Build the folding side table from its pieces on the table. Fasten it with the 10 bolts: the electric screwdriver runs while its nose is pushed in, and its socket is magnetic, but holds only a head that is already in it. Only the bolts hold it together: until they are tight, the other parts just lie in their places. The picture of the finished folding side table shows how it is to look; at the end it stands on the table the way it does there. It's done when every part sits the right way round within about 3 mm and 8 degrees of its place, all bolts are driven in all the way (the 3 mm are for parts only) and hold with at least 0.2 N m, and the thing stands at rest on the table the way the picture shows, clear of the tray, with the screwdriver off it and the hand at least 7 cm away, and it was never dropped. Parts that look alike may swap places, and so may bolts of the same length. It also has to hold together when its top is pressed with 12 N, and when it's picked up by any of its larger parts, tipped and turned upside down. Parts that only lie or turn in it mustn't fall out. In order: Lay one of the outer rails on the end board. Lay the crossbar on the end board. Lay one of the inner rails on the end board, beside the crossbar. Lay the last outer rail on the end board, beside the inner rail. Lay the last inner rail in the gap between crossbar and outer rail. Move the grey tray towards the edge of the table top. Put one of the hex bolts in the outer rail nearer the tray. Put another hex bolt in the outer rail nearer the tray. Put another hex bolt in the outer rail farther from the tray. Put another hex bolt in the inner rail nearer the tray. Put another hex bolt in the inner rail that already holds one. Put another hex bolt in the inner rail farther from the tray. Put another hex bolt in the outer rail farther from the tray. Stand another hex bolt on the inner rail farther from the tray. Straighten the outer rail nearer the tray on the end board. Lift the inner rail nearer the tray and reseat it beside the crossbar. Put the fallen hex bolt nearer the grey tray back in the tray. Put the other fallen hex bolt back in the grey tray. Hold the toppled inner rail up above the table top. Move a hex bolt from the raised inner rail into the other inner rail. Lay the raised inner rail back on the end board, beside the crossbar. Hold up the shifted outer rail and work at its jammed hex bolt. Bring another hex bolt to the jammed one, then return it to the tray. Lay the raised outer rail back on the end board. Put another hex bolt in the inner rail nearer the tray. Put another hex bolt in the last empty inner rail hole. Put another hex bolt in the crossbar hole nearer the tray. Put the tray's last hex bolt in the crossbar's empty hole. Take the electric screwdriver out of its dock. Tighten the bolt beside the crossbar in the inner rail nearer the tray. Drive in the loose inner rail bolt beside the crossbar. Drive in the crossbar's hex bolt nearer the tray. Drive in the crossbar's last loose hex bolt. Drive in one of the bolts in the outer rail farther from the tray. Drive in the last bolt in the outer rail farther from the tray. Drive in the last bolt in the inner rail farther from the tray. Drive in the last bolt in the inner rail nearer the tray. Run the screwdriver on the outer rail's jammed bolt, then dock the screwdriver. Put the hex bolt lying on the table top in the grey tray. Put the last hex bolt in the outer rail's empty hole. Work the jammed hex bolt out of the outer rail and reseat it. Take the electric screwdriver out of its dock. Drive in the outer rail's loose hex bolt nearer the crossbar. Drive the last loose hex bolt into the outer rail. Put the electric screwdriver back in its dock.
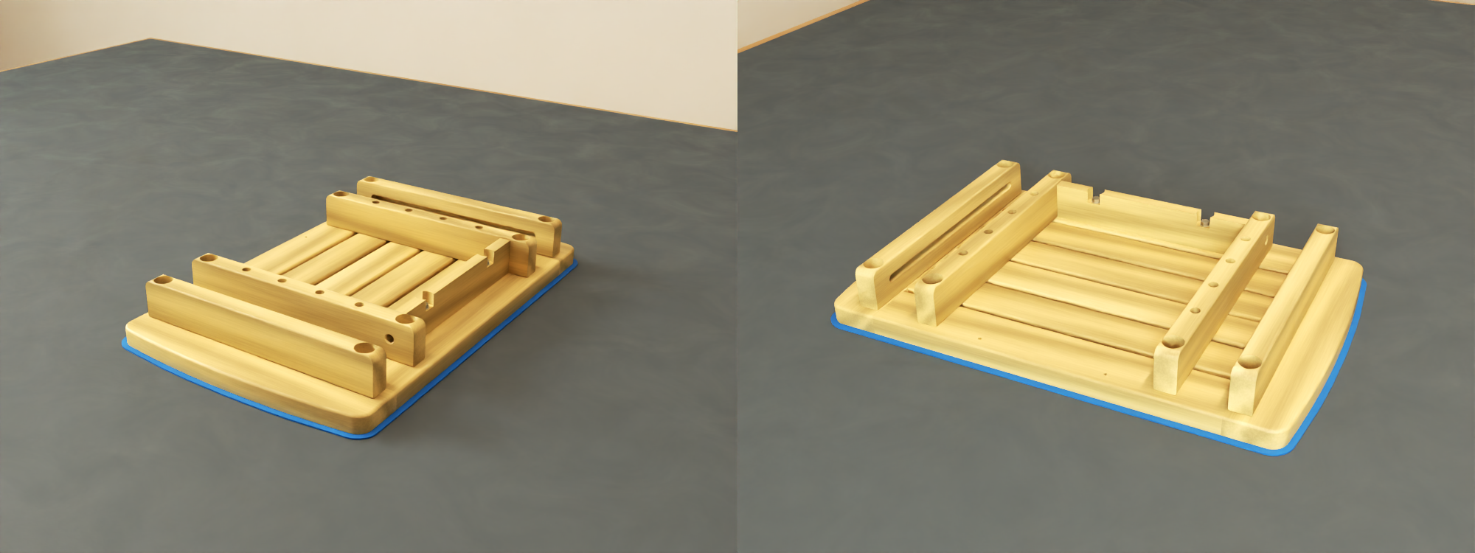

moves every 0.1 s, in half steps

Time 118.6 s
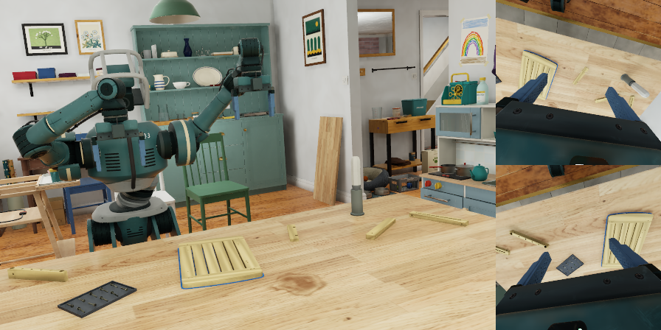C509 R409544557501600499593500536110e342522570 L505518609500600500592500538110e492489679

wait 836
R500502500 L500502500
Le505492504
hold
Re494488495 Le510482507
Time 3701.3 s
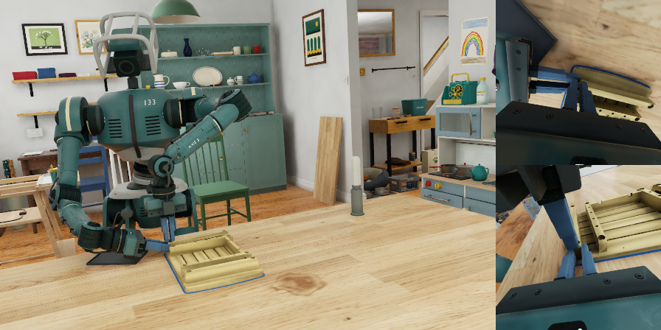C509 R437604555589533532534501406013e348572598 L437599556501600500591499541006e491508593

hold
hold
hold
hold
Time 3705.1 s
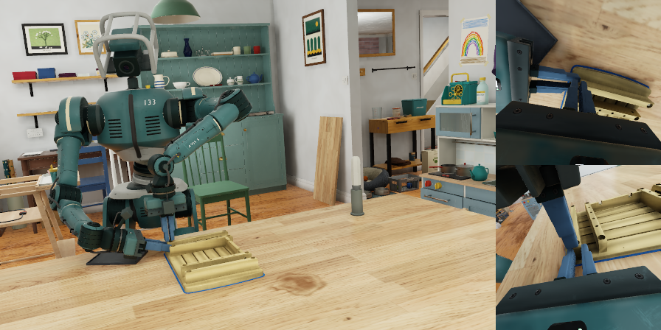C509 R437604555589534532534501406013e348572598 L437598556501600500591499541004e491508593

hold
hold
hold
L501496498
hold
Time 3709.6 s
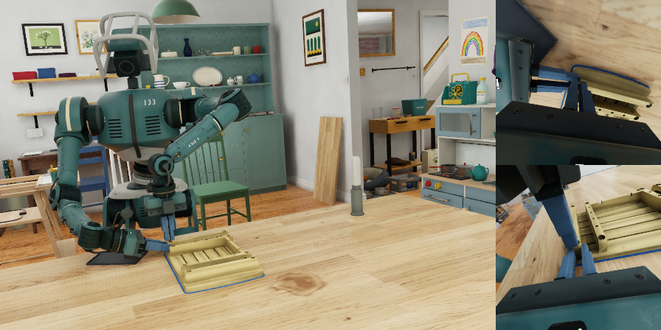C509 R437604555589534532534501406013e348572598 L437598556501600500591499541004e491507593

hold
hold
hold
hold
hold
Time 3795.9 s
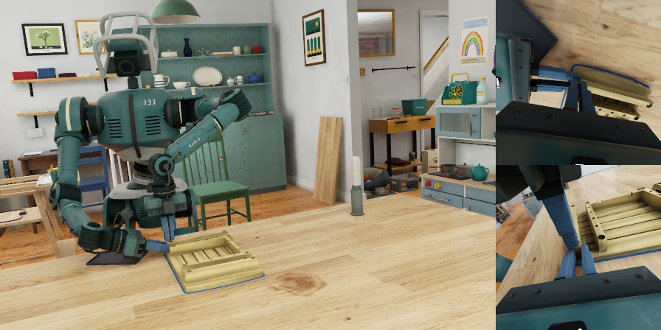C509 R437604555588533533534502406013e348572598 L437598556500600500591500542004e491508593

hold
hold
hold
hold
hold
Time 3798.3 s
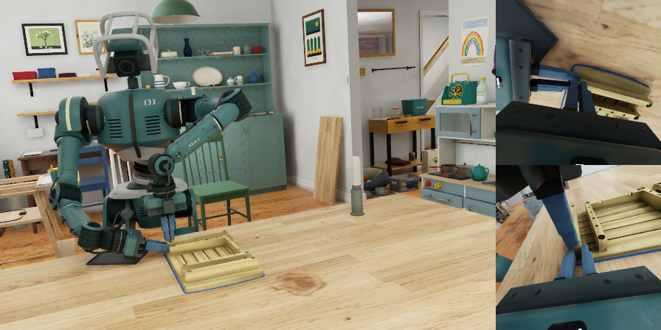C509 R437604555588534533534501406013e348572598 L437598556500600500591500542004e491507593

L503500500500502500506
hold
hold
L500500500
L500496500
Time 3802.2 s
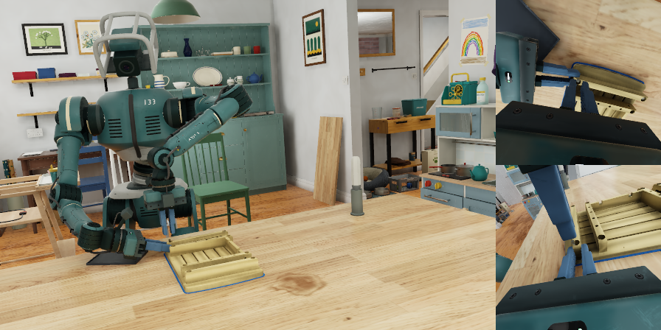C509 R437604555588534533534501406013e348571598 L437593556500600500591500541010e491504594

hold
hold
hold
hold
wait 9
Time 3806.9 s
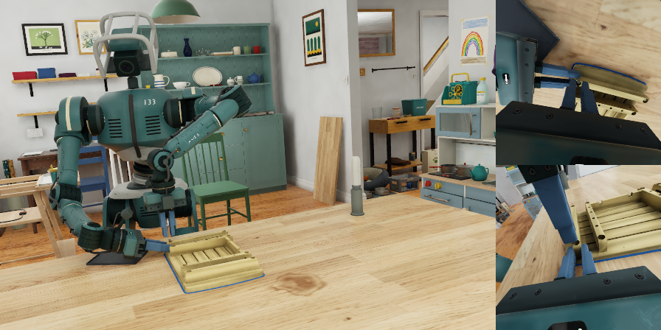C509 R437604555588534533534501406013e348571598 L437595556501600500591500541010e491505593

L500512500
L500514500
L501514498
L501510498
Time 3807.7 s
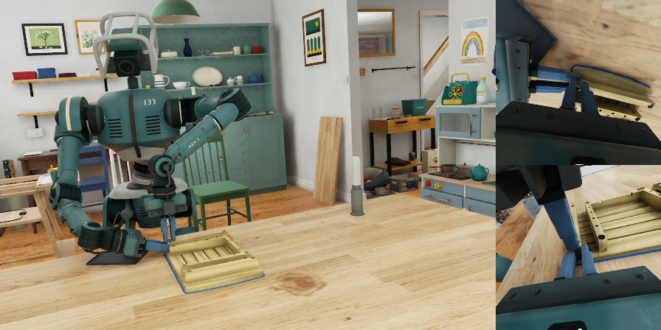C509 R437604555588534533534501406013e348571598 L437599556500600500591500541010e491507593

L500504500
hold
hold
L500504500500500500490
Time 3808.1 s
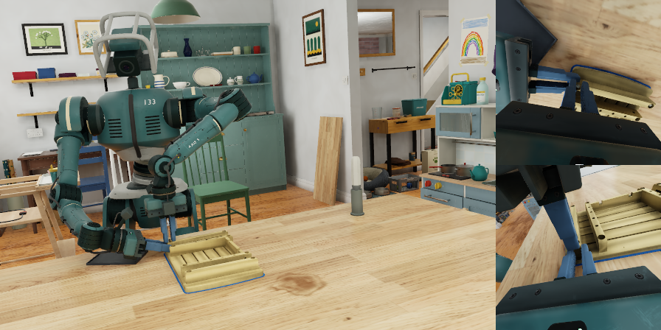C509 R437604555588534533534501406013e348571598 L437599556501600500591500541010e491507593

hold
hold
hold
hold
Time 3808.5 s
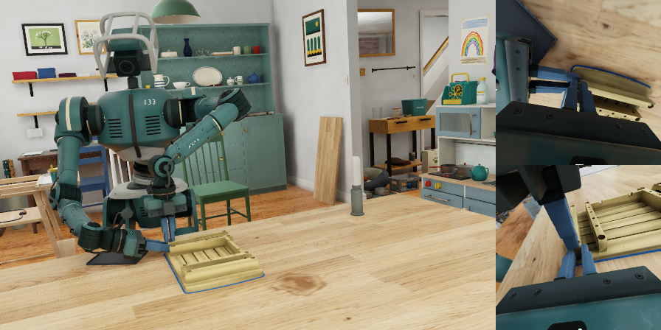C509 R437604555588534533534501406013e348571598 L437599556501600499591500541006e491507593

hold
hold
hold
hold
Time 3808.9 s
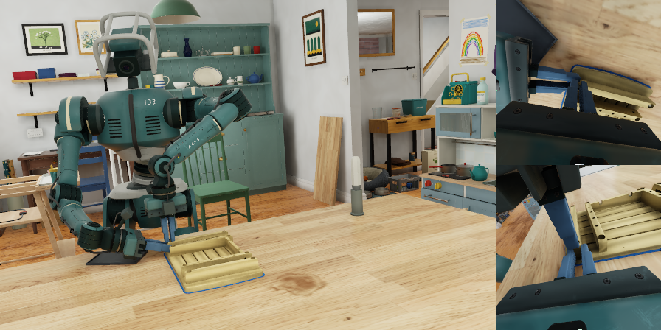C509 R437604555588534533534501406013e348572598 L437599556501600499591500541006e491507593

hold
hold
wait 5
R497516500 L502502501
hold
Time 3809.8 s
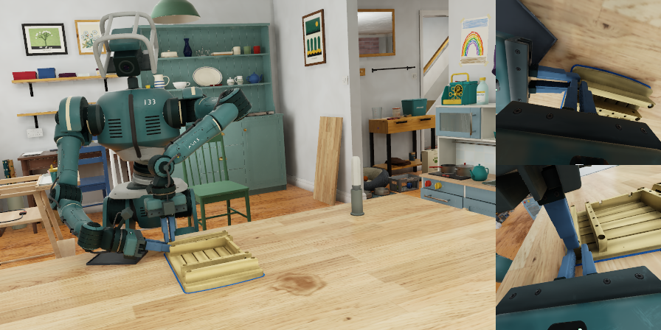C509 R437604555588534533534501406013e348571598 L437599556501600499591500541006e491507593

L500500500
hold
R499516502 L500498500
L500496500
hold
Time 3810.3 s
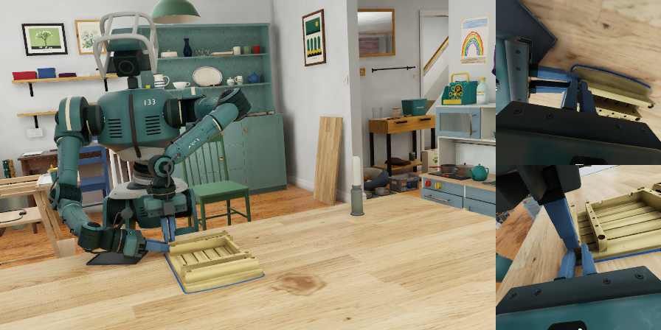C509 R437604555588534533534502406013e348572598 L437599556501600499591500541006e491507593

L498496499
hold
hold
hold
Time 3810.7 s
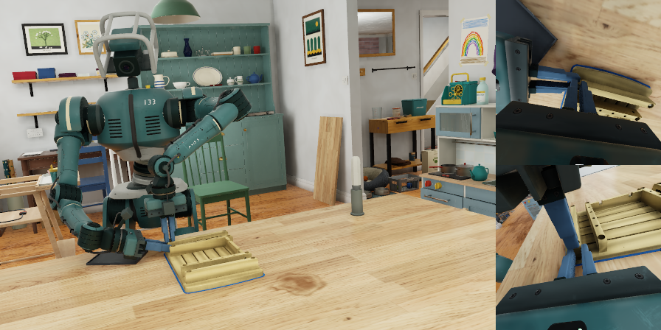C509 R437604555588534533534502406013e348572598 L437599556501600500591499541006e490507593

hold
hold
hold
hold
hold
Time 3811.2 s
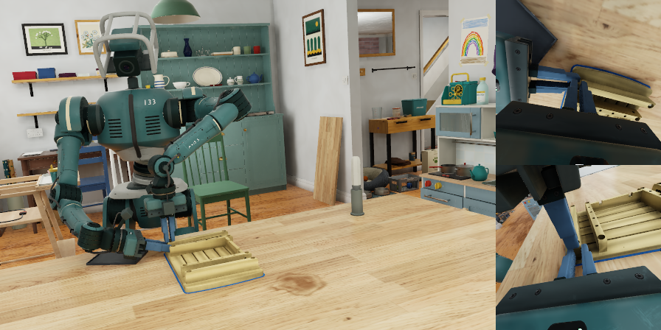C509 R437604555588533533534502406013e348571598 L437599556501600500591499541006e490507593

hold
L498494499
hold
hold
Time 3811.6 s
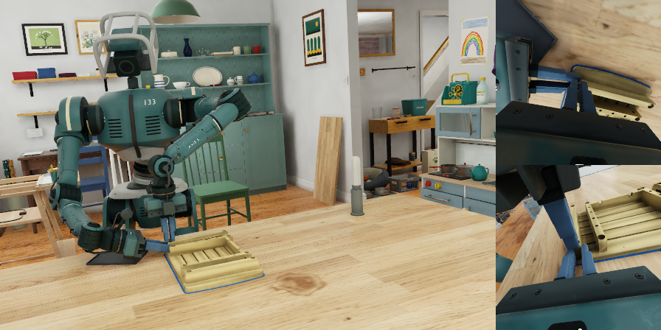C509 R437604555588533533534502406013e348571598 L437599556501600500591499541006e490507593

hold
hold
hold
hold
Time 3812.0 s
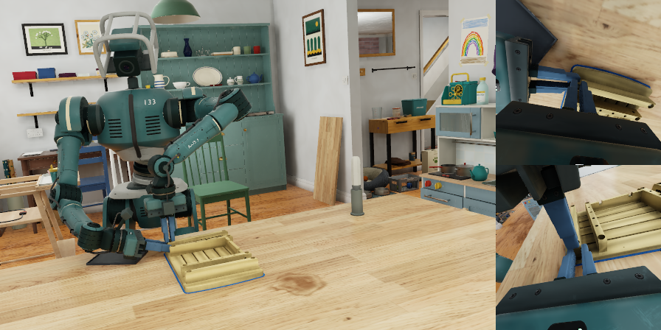C509 R437604555588533533534502406013e348571598 L437599556501600500591499541006e490507593

hold
hold
hold
hold
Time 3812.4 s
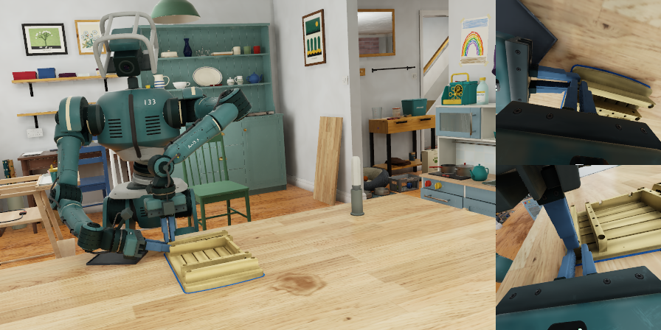C509 R437604555588533533534502406013e348571598 L437599556501600500591499541006e490507593

hold
hold
hold
hold
hold
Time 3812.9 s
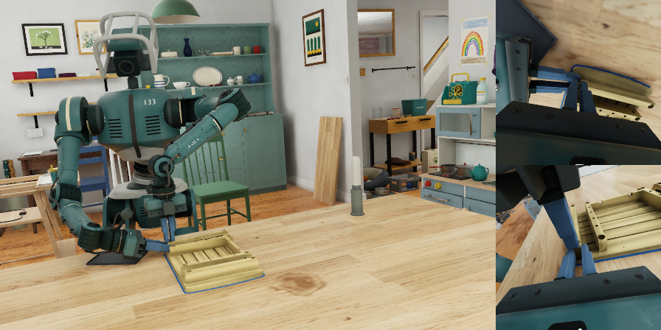C509 R437604555588533533534502406013e348571598 L437599556501600500591499541006e490507593

hold
hold
hold
hold
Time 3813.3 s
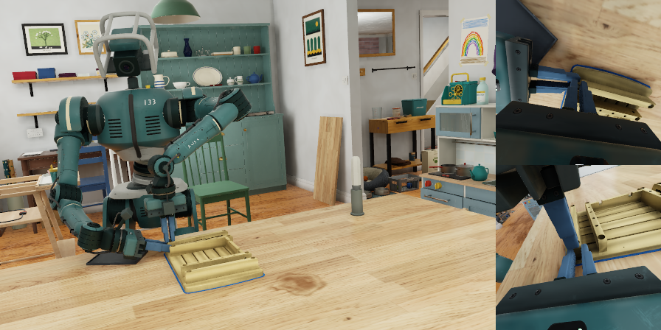C509 R437604555588533533534502406013e348571598 L437599556501600500591499541006e490507593

hold
hold
hold
hold
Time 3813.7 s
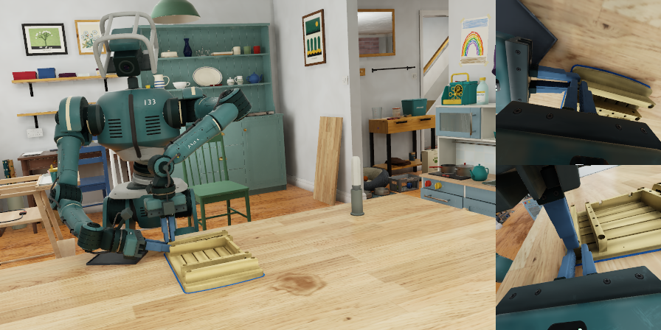C509 R437604555588533533534502406013e348571598 L437599556501600500591499541006e490507593

hold
hold
hold
hold
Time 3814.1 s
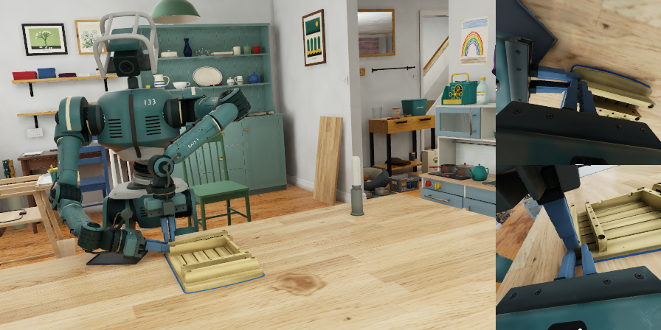C509 R437604555588533533534502406013e348571598 L437599556501600500591499541006e490507593

hold
hold
L501494498
hold
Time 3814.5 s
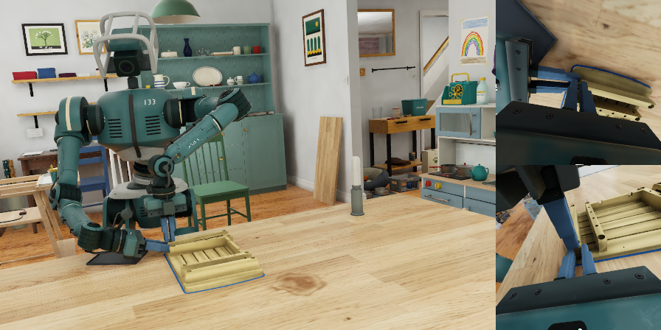C509 R437604555588533533534502406013e348571598 L437599556501600500591499541006e490507593

hold
hold
hold
hold
hold
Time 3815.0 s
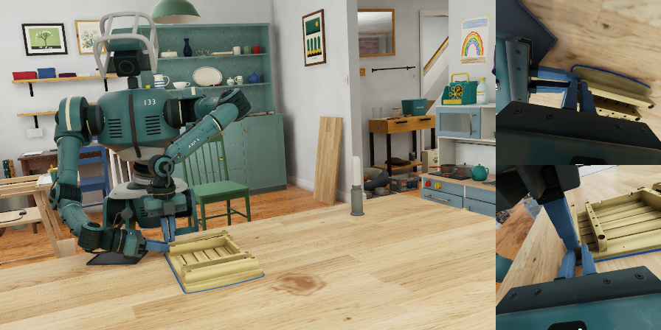C509 R437604555588533533534502406013e348571598 L437599556501600500591500541006e491507593

hold
hold
hold
hold
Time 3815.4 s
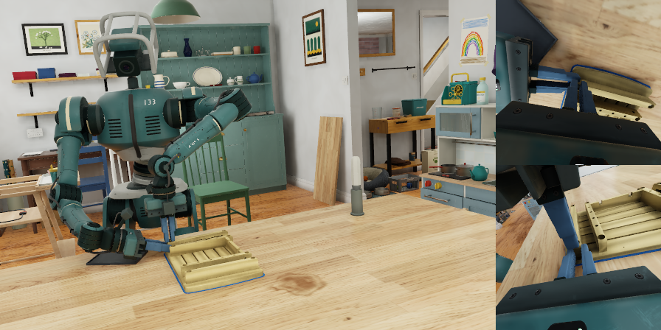C509 R437604555588534533534502406013e348571598 L437599556501600500591500541006e491507593

hold
hold
hold
hold
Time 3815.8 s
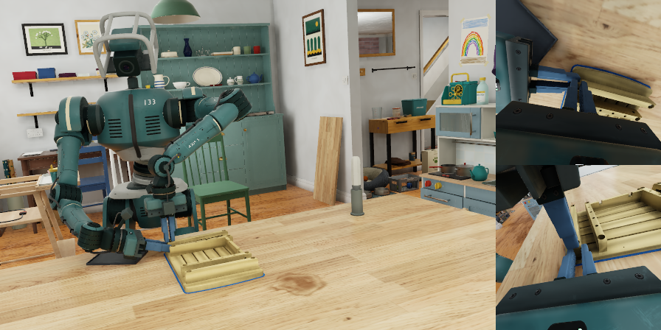C509 R437604555588534533534502406013e348571598 L437599556501600500591500541006e491507593

hold
hold
hold
hold
hold
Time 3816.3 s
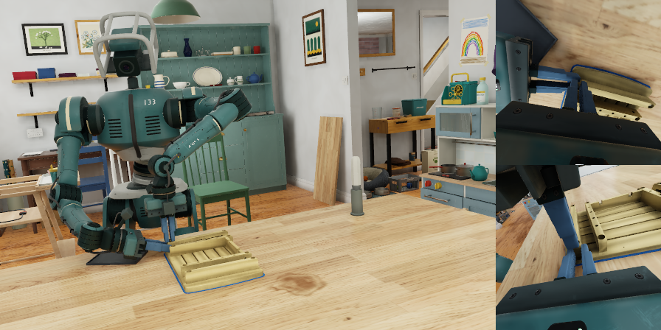C509 R437604555588534533534502406013e348571598 L437599556501600500591499541006e491507593

hold
hold
hold
hold
hold
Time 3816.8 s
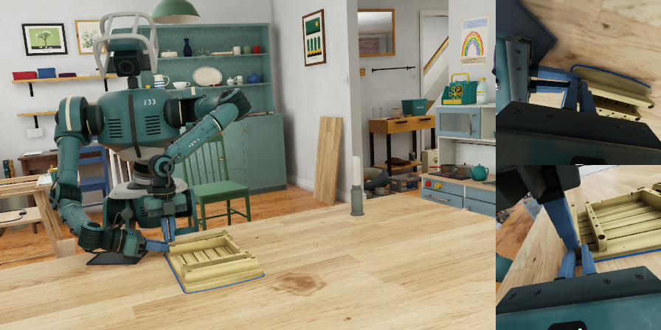C509 R437604555588534533534502406013e348571598 L437599556500600500591500541006e491507593

hold
hold
hold
hold
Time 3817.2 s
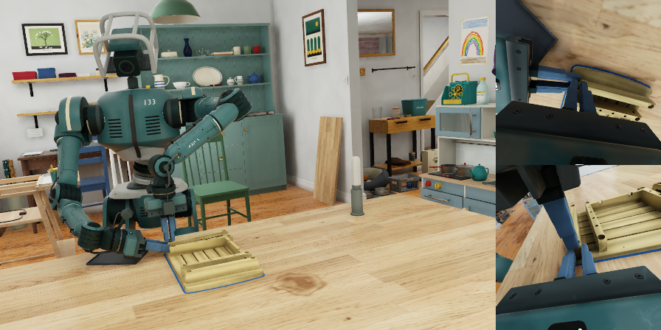C509 R437604555588534533534502406013e348571598 L437599556501600500591500541006e491507593

hold
hold
hold
hold
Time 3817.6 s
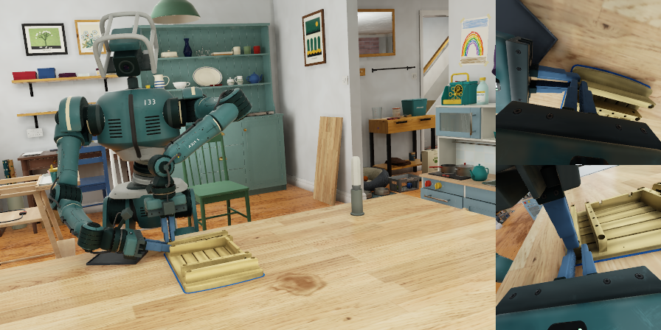C509 R437604555588534533534502406013e348571598 L437599556501600500591500541006e491507593

hold
hold
hold
hold
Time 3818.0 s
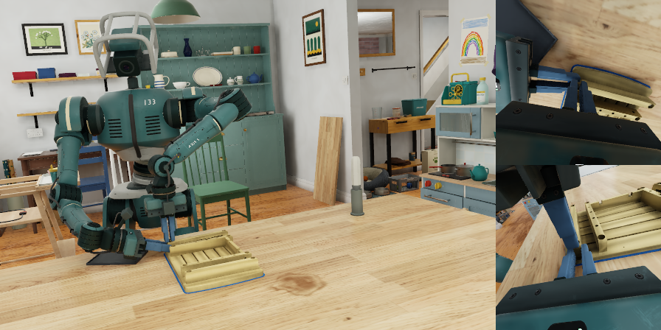C509 R437604555588534533534502406013e348571598 L437599556501600500591500541006e491507593

hold
hold
hold
hold
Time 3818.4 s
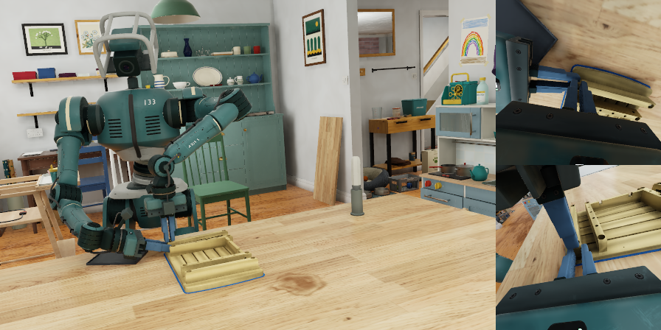C509 R437604555588534533534502406013e348571598 L437599556501600500591500541006e491507593

hold
hold
hold
hold
hold
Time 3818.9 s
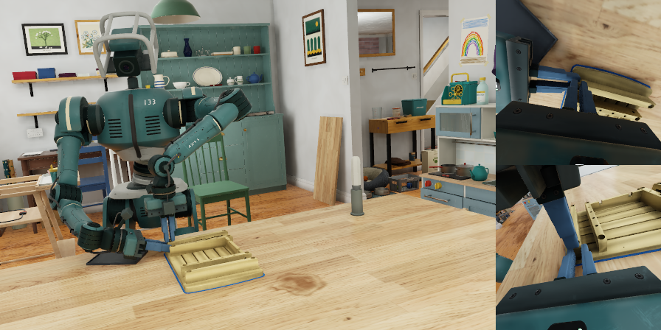C509 R437604555588534533534502406013e348571598 L437599556501600500591500541006e491507593

hold
hold
hold
hold
